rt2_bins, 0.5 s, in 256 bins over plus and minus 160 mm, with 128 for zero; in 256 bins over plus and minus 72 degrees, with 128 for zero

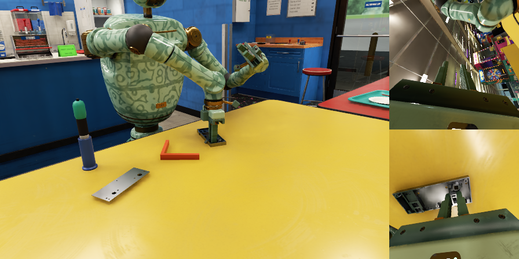R 517 -11 18, -1 -2 -100, 92 -40 0, 14. L 493 179 331, 29 -90 33, 76 1 -64, 29. Base. Camera 1205 -682 411, -72 61 -35, 65 76 -3

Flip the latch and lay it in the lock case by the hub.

0 126 125 128 128 128 128 238 128 128 128 128 128 128 188 128 128 128
